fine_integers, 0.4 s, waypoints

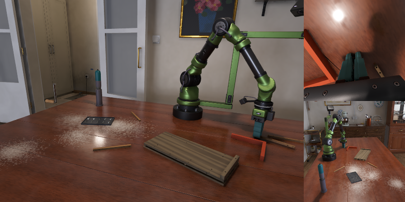R 166 334 18, 0 1 -100, -90 44 0, 9. Camera 1030 119 371, -91 -30 -27, -32 95 3
16638,33419,1793,-16638,26563,77,861

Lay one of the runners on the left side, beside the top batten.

18242,32015,5361,-14616,27559,829,582
